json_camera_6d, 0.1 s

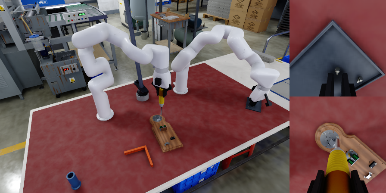R 103 -26 1047, 5 80 59, 85 28 -45, 34. L 783 45 1240, 1 70 71, -96 21 -19, 10. Camera 858, -6 -80 -60
{"right": {"position": [0.103, -0.026, 1.047], "rotation": [0.530, -0.525, 0.666, 0.846, 0.279, -0.454], "gripper": 0.034}, "left": {"position": [0.783, 0.045, 1.240], "rotation": [0.282, 0.683, -0.674, -0.959, 0.207, -0.191], "gripper": 0.010}}

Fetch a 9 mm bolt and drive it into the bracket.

{"right": {"position": [0.103, -0.026, 1.046], "rotation": [0.530, -0.525, 0.666, 0.846, 0.279, -0.454], "gripper": 0.021}, "left": {"position": [0.783, 0.045, 1.240], "rotation": [0.282, 0.682, -0.675, -0.959, 0.208, -0.191], "gripper": 0.010}}
